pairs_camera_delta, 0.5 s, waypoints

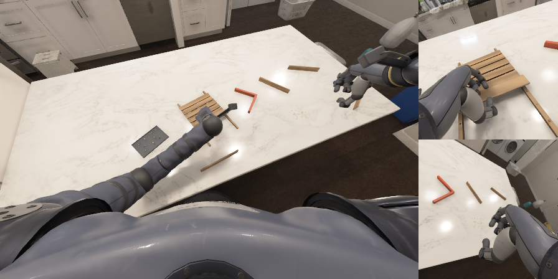R 392 -129 430, 0 46 89, 19 -87 46, 17, tips 17 25 107, 17 69 108, 7 44 74, -10 40 66, -22 39 59. L 14 -100 694, 26 18 95, 57 76 -31, 12, tips 18 -28 106, 18 -65 109, 6 -45 63, -10 -43 56, -22 -42 51. Base. Camera 596, 0 -47 -89

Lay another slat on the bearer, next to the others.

R: position x=-1 y=+0 z=-1 rotation rx=+0.1 ry=+0.3 rz=+0.9 thumb thumb_x=+0 thumb_y=-1 thumb_z=+0 index index_x=+0 index_y=+0 index_z=+0 middle middle_x=+0 middle_y=+0 middle_z=-1 ring ring_x=+0 ring_y=+0 ring_z=+0 little little_x=+0 little_y=+0 little_z=+0 | L: position x=-2 y=+5 z=+13 rotation rx=+0.0 ry=+0.3 rz=+0.4 grip=-12 thumb thumb_x=+0 thumb_y=-3 thumb_z=-3 index index_x=+1 index_y=+6 index_z=-3 middle middle_x=+0 middle_y=+0 middle_z=+1 ring ring_x=+0 ring_y=+0 ring_z=+0 little little_x=+1 little_y=+0 little_z=+0 | base forward=+0 left=+0 turn_left=+0.0
